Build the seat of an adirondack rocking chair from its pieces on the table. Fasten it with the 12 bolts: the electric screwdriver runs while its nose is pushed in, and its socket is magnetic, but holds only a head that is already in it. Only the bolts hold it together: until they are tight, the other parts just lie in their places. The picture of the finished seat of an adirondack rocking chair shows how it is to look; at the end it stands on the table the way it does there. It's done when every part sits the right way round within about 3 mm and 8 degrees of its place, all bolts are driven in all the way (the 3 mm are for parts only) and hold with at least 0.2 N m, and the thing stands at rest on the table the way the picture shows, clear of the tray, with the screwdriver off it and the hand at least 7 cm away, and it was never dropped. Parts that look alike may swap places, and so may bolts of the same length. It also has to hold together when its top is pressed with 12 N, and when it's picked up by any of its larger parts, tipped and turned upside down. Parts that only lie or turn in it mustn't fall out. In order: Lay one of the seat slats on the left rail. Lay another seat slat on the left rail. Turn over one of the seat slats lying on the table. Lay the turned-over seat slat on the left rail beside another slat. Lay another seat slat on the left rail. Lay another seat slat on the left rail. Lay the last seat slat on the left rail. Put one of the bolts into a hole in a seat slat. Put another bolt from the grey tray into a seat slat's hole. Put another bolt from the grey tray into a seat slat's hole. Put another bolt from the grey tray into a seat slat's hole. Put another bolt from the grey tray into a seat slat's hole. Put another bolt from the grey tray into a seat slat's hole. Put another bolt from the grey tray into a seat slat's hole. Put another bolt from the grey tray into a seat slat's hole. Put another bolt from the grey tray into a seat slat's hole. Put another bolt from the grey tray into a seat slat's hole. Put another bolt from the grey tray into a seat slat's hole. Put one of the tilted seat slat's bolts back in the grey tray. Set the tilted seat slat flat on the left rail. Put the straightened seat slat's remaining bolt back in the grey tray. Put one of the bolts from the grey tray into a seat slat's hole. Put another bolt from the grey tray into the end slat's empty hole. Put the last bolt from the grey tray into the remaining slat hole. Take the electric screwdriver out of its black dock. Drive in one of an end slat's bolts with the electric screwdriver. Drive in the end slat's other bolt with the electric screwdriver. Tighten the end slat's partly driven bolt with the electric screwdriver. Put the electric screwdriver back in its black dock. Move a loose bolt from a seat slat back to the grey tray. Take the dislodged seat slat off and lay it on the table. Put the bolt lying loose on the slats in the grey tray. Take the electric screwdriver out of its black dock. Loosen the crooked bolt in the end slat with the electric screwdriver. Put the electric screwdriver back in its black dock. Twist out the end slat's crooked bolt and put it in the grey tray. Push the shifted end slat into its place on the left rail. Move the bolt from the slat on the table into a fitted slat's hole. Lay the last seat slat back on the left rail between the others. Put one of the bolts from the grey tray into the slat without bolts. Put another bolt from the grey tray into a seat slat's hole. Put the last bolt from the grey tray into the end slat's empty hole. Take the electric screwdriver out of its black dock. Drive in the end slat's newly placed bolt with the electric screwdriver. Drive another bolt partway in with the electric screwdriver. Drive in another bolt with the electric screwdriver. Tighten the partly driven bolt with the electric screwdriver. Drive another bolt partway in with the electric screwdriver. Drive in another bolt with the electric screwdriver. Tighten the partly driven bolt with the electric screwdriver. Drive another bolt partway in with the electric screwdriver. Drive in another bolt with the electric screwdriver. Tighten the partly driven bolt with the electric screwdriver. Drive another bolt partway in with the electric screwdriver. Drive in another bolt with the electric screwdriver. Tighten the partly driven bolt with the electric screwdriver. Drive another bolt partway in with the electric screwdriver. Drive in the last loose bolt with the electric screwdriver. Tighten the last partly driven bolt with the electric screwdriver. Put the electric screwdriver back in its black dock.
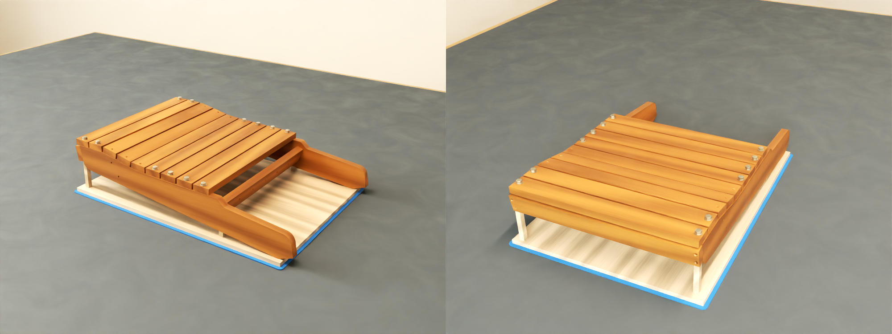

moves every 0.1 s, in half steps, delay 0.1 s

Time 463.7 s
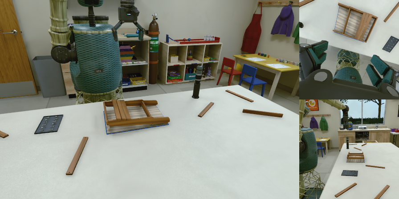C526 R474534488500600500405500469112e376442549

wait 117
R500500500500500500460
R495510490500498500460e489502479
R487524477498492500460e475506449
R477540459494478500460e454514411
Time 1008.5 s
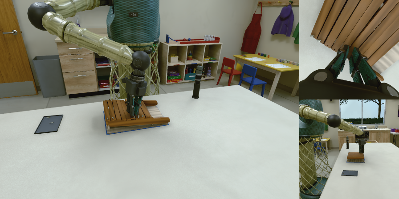C526 R482605441485599494580516558014e381508477

hold
R500500500
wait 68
R500500500500500500496
hold
R500502500
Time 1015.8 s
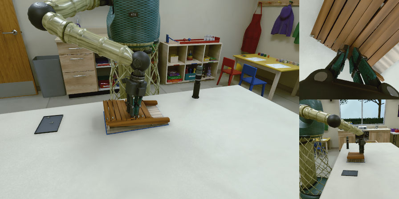C526 R481605441485599494580516557010e381508477

hold
R500504500
R500504500
R500506502
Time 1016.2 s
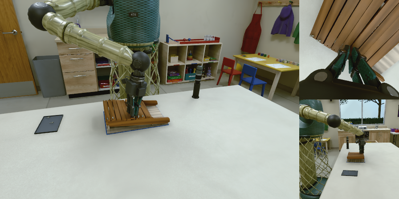C526 R481606441485599494580516557010e381509477

hold
R500504500
R500504500
hold
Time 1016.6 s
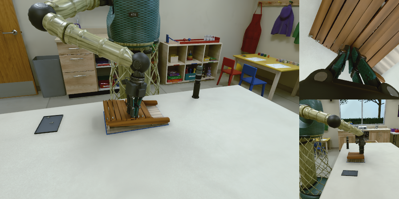C526 R481607441485599494580516557010e382509477

R500502500
hold
R500502502
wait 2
R500500500
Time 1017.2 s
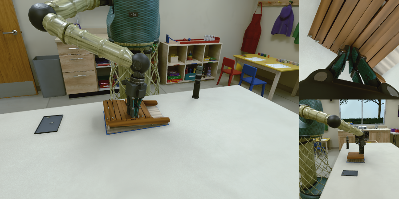C526 R481607441485599494580516557010e382509477

hold
hold
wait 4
R500500500500500500490
hold
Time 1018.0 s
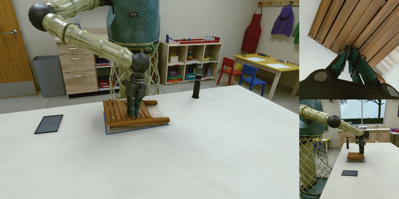C526 R481607441485599494580516557010e382509477

hold
hold
hold
hold
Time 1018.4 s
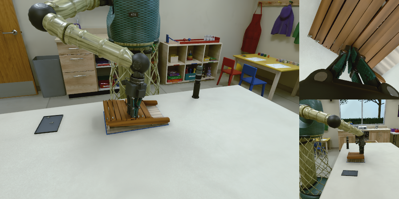C526 R481607441485599494580516558006e382509477

hold
hold
hold
hold
hold
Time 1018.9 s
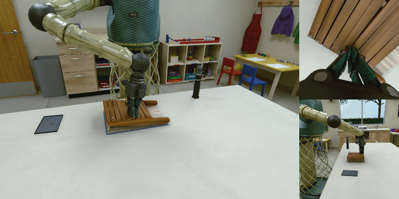C526 R481607441485599494580516558006e381509477

R500500500498500498500
R500500500494500496500
R500500502492498495500
R500500502492498493500
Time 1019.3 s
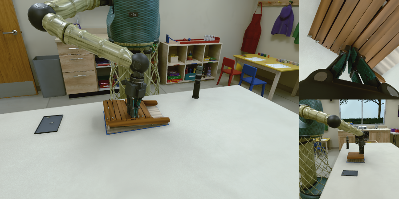C526 R481607441486599492580516557006e381509478

R500500502490498493500
R500500502490498493500
R500500502490498493500
R500500502490498493500
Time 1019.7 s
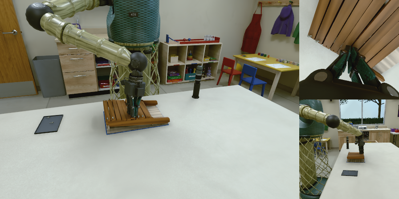C526 R481607441490599487581515557005e378509478

R500500502488496493500
R500502502492496493500
R500500500500500500500
hold
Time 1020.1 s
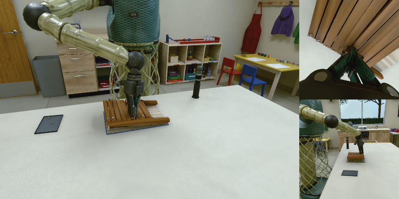C526 R481607441495598480580516558000e374509480

hold
hold
hold
hold
